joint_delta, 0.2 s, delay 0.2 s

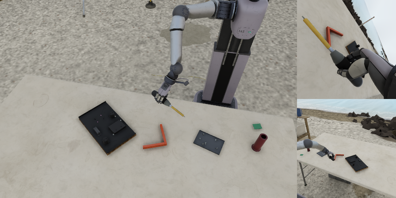R joints 113 53 24 84 58 33 -98, 546 -409 122, -5 -11 -99, 89 -46 0, 28, tips 13 20 104, 16 60 105, 3 60 105, -10 61 102. Torso joints 833. Base. Camera 1402 -291 1125, -64 -15 -76, -22 98 -1

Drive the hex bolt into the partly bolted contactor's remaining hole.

R546404427563389601413485t501536484i501477492m500489497r500496499 B500500500
